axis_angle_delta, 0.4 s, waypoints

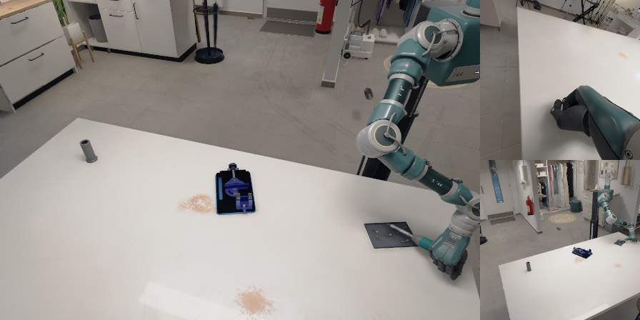R 545 -195 10, 18 21 -96, 37 -92 -13, 0, tips 35 65 102, 20 39 66, 6 37 69, -9 30 67, -21 28 66. Base. Camera 874 -910 886, -73 16 -66, 21 98 0

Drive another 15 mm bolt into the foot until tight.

position: -1.8 3.6 0.1; rotation: 0.02 -0.03 1.00 10.8; thumb: -0.1 0.1 0.0; index: -0.1 0.5 -1.0; middle: 0.0 0.5 -1.3; ring: -0.2 1.1 -1.4; little: -0.2 1.2 -1.8
base: 0.0 0.0 0.0
